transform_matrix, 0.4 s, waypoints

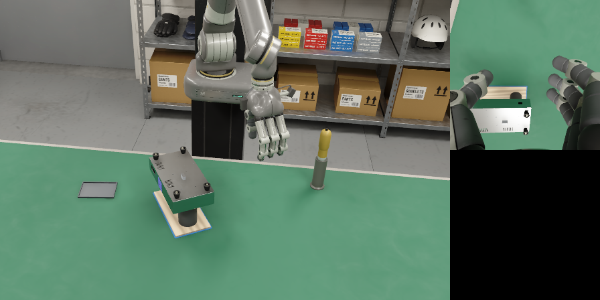R 536 195 248, 3 7 -100, 87 49 6, 90, tips 0 -64 176, 30 50 178, 0 49 178, -30 51 178. Base. Camera 1739 199 1031, -82 -8 -56, -11 99 3
matrix: -0.494 0.869 0.029 0.536 0.869 0.491 0.070 0.195 0.046 0.060 -0.997 0.248; gripper: 0.090; thumb: 0.000 -0.064 0.176; index: 0.030 0.050 0.178; middle: 0.000 0.049 0.178; ring: -0.030 0.051 0.178
base: 0.000 0.000 0.000

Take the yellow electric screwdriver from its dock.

matrix: -0.750 0.661 0.020 0.477 0.661 0.748 0.064 0.269 0.028 0.061 -0.998 0.268; gripper: 0.065; thumb: 0.000 -0.048 0.176; index: 0.030 0.038 0.178; middle: 0.000 0.039 0.178; ring: -0.030 0.039 0.178
base: 0.000 0.000 -0.001
